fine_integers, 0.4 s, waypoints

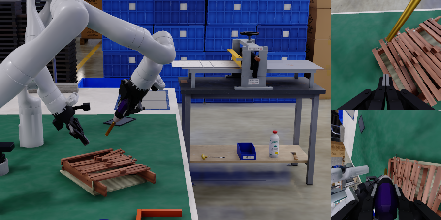R 478 -28 253, -42 54 -73, 46 -57 -68, 34. L 317 65 107, 52 13 -84, 9 -99 -9, 0. Camera 585 -1731 669, 2 97 -24, 100 -2 0
47837,-2813,25283,-22752,-8042,2964,3362,31651,6485,10736,-29106,-934,-8293,0

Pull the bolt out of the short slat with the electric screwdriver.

47761,-1626,25669,-21228,-11105,1655,7,31647,6482,10738,-29107,-932,-8298,13
